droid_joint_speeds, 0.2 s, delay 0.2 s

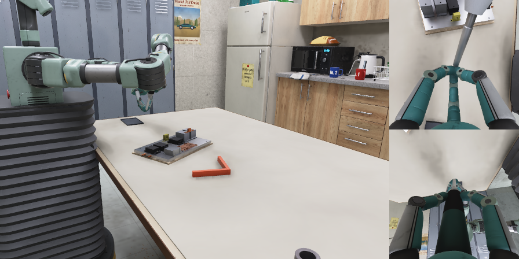R joints 88 41 -69 104 -99 92 78, 486 -75 240, 1 58 -81, -77 53 37, 27, tips 0 -22 146, 19 10 146, -17 11 145. L joints 83 36 -84 105 -100 70 -93, 486 19 126, 0 -59 -81, -75 -54 39, 0, tips 0 4 145, 5 -1 145, -5 -4 146. Torso joints 274. Base. Camera -12 -1334 421, 48 83 -27, 87 -50 1

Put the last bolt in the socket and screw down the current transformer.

[0.00, 0.00, 0.00, 0.00, 0.00, 0.00, 0.00, 0.91, 0.000, 0.000, 0.000, 0.000, 0.000, 0.000, 0.000, 0.000, 0.000, 0.00, -0.01, 0.00, 0.02, -0.01, -0.01, 0.03, 0.83, 0.000, 0.000, 0.000, 0.000, 0.000, 0.000, 0.000, 0.000, 0.000, 0.000, 0.000, 0.000, 0.00]
